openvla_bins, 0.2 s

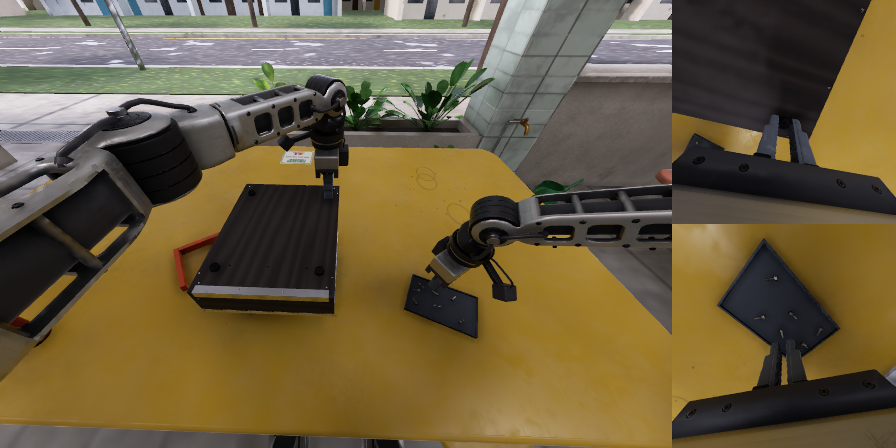R 225 130 498, -6 64 76, -84 38 -39, 9. L -18 -81 549, 0 70 71, 0 -71 70, 16. Base. Head 0 45. Camera 486, 0 -71 -71

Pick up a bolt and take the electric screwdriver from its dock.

128 132 134 128 128 128 22 128 128 128 128 128 128 29 128 128 128 128 128
